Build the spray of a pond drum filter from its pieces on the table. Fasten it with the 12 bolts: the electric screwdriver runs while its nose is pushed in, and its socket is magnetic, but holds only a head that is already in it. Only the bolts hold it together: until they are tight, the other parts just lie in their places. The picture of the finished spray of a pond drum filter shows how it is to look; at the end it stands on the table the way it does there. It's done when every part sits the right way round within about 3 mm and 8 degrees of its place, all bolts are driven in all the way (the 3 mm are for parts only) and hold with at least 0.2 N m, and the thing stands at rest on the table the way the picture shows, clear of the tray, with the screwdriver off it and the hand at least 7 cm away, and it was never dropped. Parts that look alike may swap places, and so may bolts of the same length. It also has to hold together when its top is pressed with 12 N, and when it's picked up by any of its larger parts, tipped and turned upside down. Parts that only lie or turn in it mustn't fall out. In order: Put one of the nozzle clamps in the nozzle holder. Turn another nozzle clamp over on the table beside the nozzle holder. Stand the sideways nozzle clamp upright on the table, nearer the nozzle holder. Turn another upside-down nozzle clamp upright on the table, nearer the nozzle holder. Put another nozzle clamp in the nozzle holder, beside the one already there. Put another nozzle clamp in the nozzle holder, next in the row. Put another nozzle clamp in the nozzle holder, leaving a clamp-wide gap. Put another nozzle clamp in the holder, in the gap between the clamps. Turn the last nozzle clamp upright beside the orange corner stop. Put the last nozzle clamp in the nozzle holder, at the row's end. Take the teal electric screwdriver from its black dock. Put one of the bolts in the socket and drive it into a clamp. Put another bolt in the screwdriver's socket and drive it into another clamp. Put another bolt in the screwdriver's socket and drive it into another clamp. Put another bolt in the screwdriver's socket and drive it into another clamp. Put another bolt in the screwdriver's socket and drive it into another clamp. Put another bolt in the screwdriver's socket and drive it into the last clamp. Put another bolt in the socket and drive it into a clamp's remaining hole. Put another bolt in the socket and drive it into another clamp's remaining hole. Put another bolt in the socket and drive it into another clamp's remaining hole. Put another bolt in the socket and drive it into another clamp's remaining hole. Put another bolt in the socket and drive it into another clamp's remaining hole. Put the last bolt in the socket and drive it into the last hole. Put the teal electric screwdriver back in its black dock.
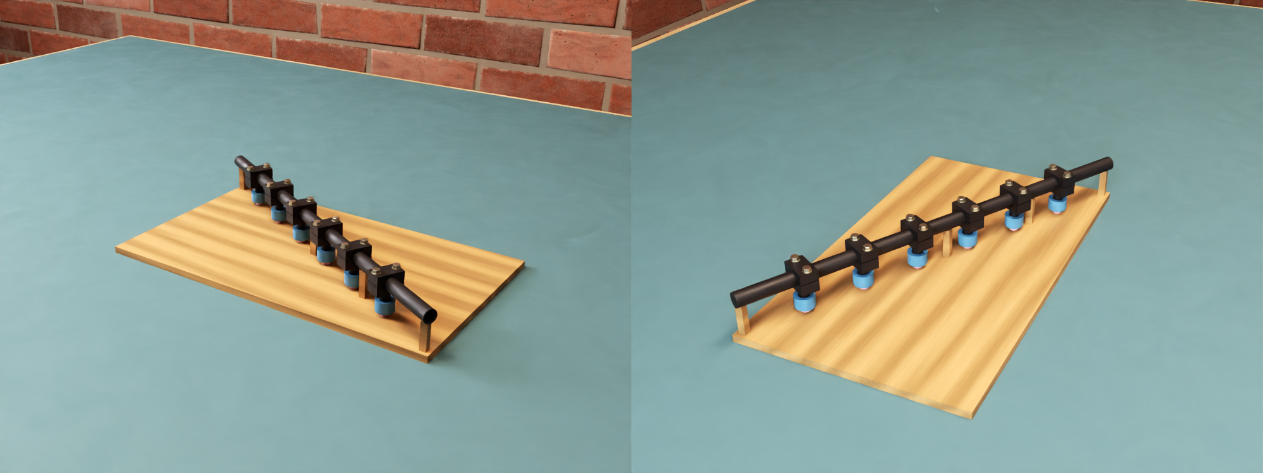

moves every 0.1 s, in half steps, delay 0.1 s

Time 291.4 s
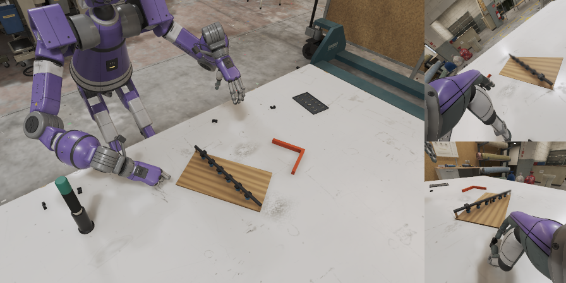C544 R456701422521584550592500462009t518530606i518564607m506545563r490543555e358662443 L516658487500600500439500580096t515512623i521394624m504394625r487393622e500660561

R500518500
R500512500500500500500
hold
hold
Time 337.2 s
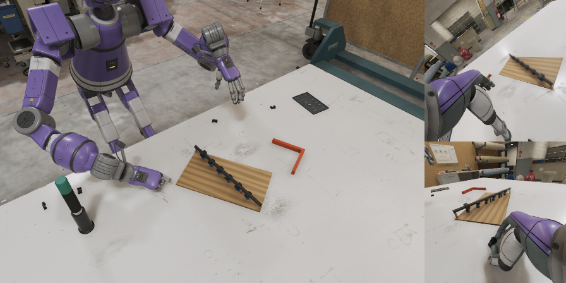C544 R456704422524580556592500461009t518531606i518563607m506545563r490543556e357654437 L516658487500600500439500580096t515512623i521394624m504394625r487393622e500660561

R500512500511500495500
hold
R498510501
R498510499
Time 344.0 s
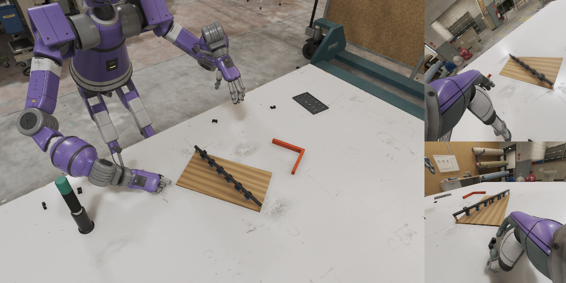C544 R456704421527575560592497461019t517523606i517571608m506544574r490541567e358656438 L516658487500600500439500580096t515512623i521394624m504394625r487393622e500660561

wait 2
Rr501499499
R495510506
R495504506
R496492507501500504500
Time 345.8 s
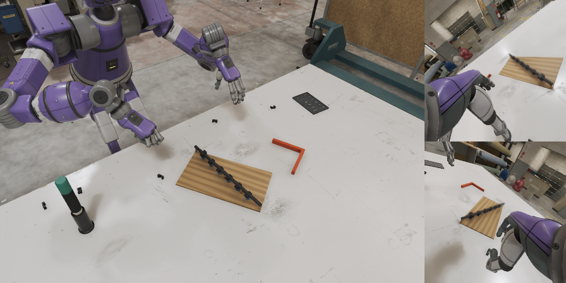C544 R449667431503600509591501458019t517523606i517571608m506544574r490541566e350631428 L516658487500600500439500580096t515512623i521394624m504394625r487393622e500660561

R496450520468500518500
R499476511466502519500
R504510501466502519500
R510538491465500517500
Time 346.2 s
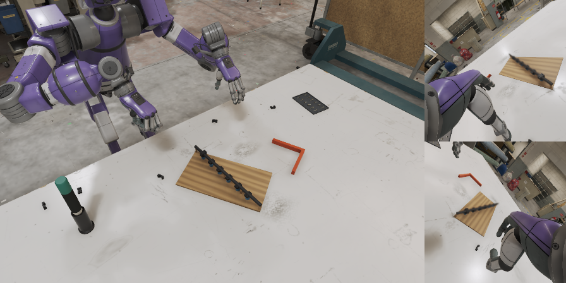C544 R448658434490598484590502456019t517523606i517571608m506544574r490541566e359624425 L516658487500600500439500580096t515512623i521394624m504394625r487393622e500660561

R512558484465500517500
R513566481465502517500e546518507
R515568481465502517500
R514568479465502517500
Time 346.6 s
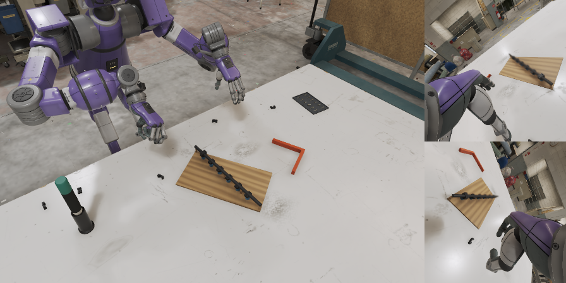C544 R450670429478589461589502455019t517523606i517571608m506544574r490541566e369627426 L516658487500600500439500580096t515512623i521394624m504394625r487393622e500660561

R514570479465502517500
R514570479465502517500
R514568479465500517500e548528521
R514568479467500516500
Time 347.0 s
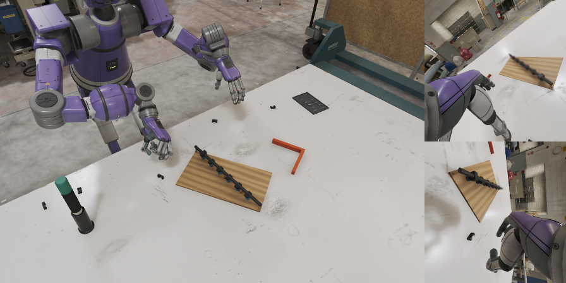C544 R452683424467573441588502453019t517523606i517571608m506544574r490541566e379633429 L516658487500600500439500580096t515512623i521394624m504394625r487393622e500660561

R513564481469502514500
R510554486474502512500
R507536489483500507500
R502520493490500503500
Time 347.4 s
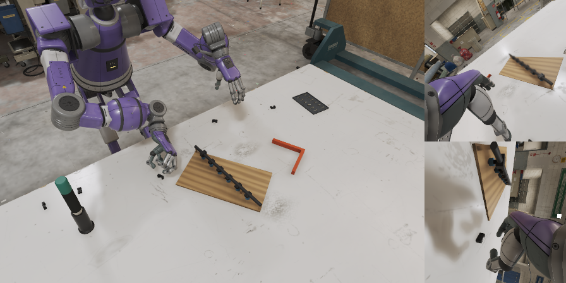C544 R455695420460556427588501452019t517523606i517571608m506544574r490541566e389640435 L516658487500600500439500580096t515512623i521394624m504394625r487393622e500660561

R499510498
hold
hold
hold
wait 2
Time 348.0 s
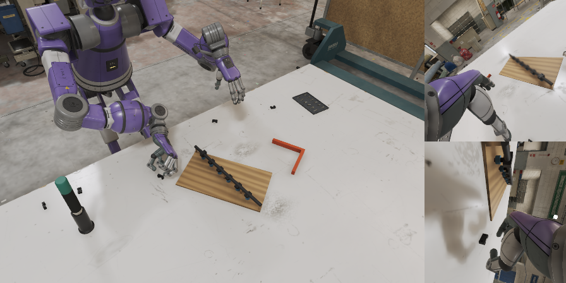C544 R455696419459553426588500452019t517523606i517571608m506544574r490541566e390641436 L516658487500600500439500580096t515512623i521394624m504394625r487393622e500660561

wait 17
R500504500
R500512500499498502500
R501520502e506504505
R499526504
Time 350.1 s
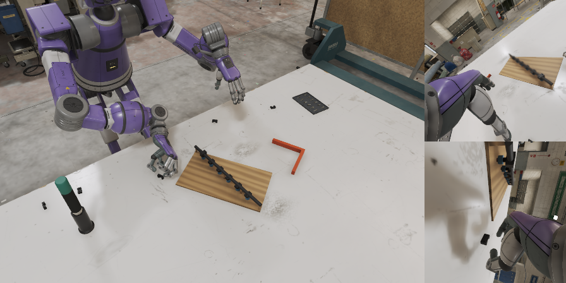C544 R455698419459553425588501452019t517523606i517571608m506544574r490541566e391642436 L516658487500600500439500580096t515512623i521394624m504394625r487393622e500660561

R499526502
R500522500
R500512500
hold
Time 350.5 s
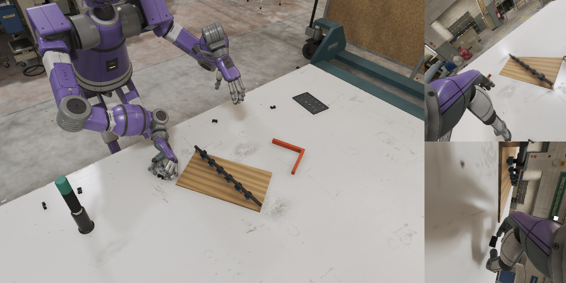C544 R455703420459553425588501452019t517523606i517571608m506544574r490541566e391644438 L516658487500600500439500580096t515512623i521394624m504394625r487393622e500660561

hold
R500500500
hold
hold
R500502500
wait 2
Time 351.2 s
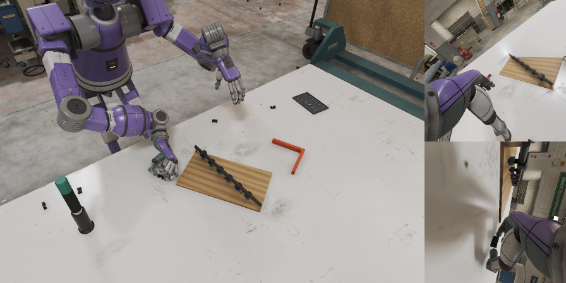C544 R455703420459553425588501453019t517523606i517571608m506544574r490541566e391644438 L516658487500600500439500580096t515512623i521394624m504394625r487393622e500660561

hold
R500502500
hold
R500502500
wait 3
Re474542512
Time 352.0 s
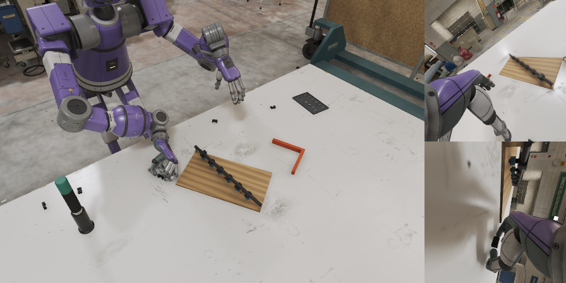C544 R455704420459553425588501453019t517523606i517571608m506544574r490541566e391645438 L516658487500600500439500580096t515512623i521394624m504394625r487393622e500660561

Rt500504500i500496500
Rt500502499i500498499
Rt501505499i501496499m500500497r500500498
Rt501506498i501495498r500500497
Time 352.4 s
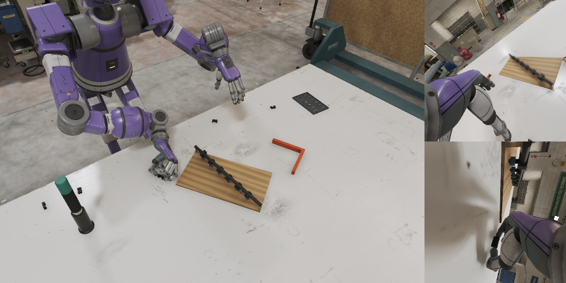C544 R455704420459553425588501453016t517525606i517568607m506544574r490541566e388650440 L516658487500600500439500580096t515512623i521394624m504394625r487393622e500660561

R500500500m500500497
Rt500504499i500496499m500500497r500500497
Ri500496499m500500497r500500497
Rt500504499m500500497
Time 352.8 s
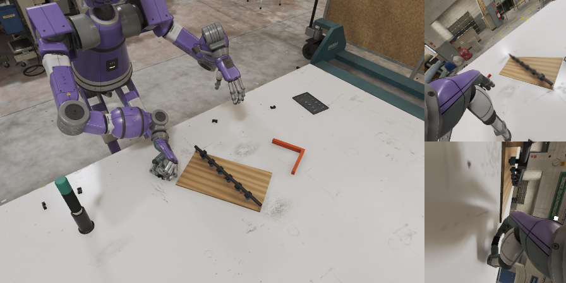C544 R455704420459553425588501453009t518530605i518565606m506544570r490541562e388650440 L516658487500600500439500580096t515512623i521394624m504394625r487393622e500660561

Ri501495499m500500497r500501497
Rt501505499m500500497
Ri501494498m500500497r500501497
Rm500500497
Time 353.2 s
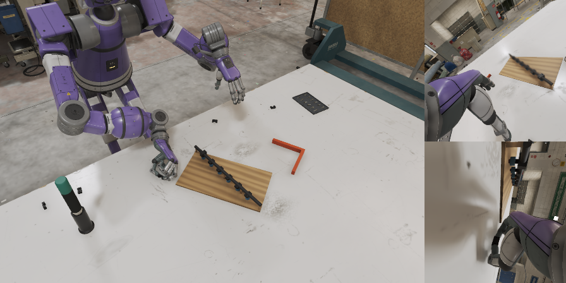C544 R455704420459553425588501453008t517531605i518564607m506544566r490542559e388650440 L516658487500600500439500580096t515512623i521394624m504394625r487393622e500660561

Rt500505499m500501498r500501498
hold
Rm500501499r500501499
hold
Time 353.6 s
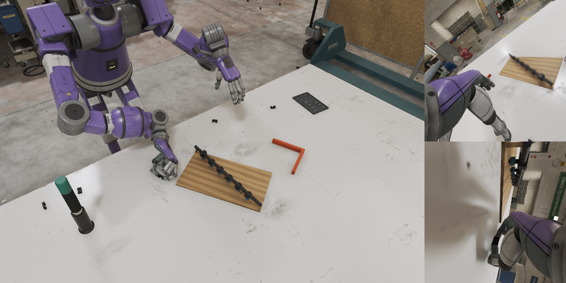C544 R455704420459553425588501453009t517531606i518564607m506545563r490543556e388650440 L516658487500600500439500580096t515512623i521394624m504394625r487393622e500660561

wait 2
Ri501494497
hold
R500500500
R500496500
R500490500
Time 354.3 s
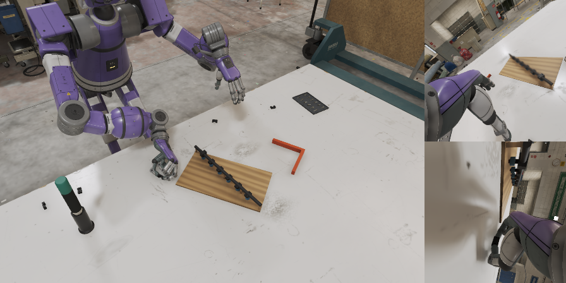C544 R455704420459553425588501453009t517531606i518564607m506545563r490543556e388650440 L516658487500600500439500580096t515512623i521394624m504394625r487393622e500660561

R498480501501500498500
R497474505507500496500
R493476511517500493500
R490482516524498489500
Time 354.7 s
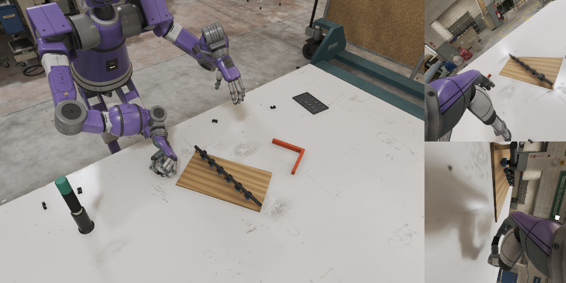C544 R454700421461556427588501453009t517531606i518564607m506545563r490543556e387648438 L516658487500600500439500580096t515512623i521394624m504394625r487393622e500660561

R487490521529498487500
R486496523531498486500
R486498523533500484500
R486498523535500483500e454494487
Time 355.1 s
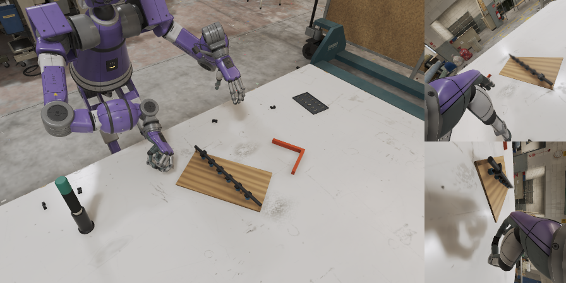C544 R452698426468574441589502454009t517531606i518564607m506545563r490543556e379647435 L516658487500600500439500580096t515512623i521394624m504394625r487393622e500660561

R486498523536498483500t501505498
R486498523535498483500
R484500524535498485500
R486500521535498485500
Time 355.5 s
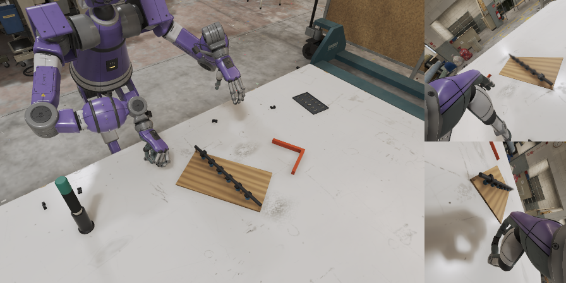C544 R449699431479590461590502455009t518531606i518564607m506545563r490543556e369647433 L516658487500600500439500580096t515512623i521394624m504394625r487393622e500660561

R490500514535498483500
R495500504535498483500
R500502494535498483500i501493497e461486495
R505502484535498483500
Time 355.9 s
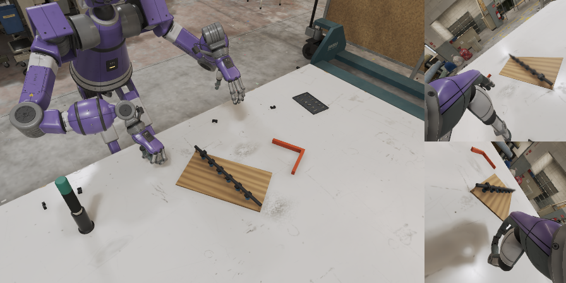C544 R448699435490598485590503457008t518531605i518564607m506545563r490543556e359646432 L516658487500600500439500580096t515512623i521394624m504394625r487393622e500660561

R509500476535498483500
R512502471535498483500
R512502471535500483500
R513502473535500483500
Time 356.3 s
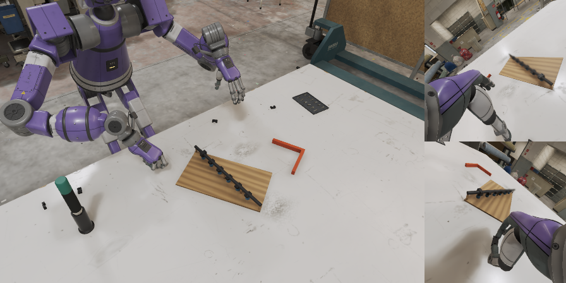C544 R451700431502599510591502459008t518531606i518563607m506545563r490543556e352644432 L516658487500600500439500580096t515512623i521394624m504394625r487393622e500660561

R512502471535498483500
R511504469535498483500
R512504471535498483500
R511506476533500484500
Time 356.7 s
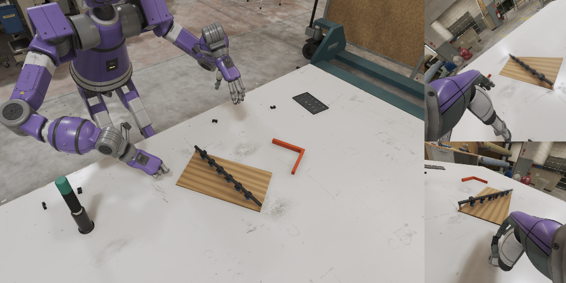C544 R453700426514593535592501461008t518531606i518563607m506545563r490543556e352643432 L516658487500600500439500580096t515512623i521394624m504394625r487393622e500660561

R511508480526500488500
R508514485520500490500t500505499
R504518493t500506499
R499520498504500499500
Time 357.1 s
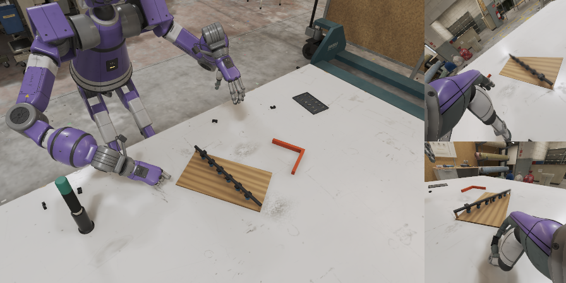C544 R456702422521584550592500461008t518531606i518562607m506545563r490543556e355648433 L516658487500600500439500580096t515512623i521394624m504394625r487393622e500660561

R500516500502500499500
R500512500
R500506500
hold
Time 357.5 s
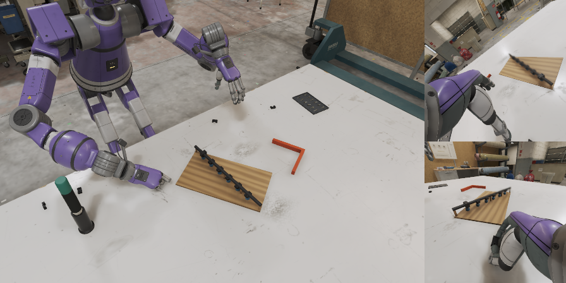C544 R456705422522583551592500461007t517531607i518562607m506545563r490543556e356650434 L516658487500600500439500580096t515512623i521394624m504394625r487393622e500660561

Rt501506497
hold
hold
hold
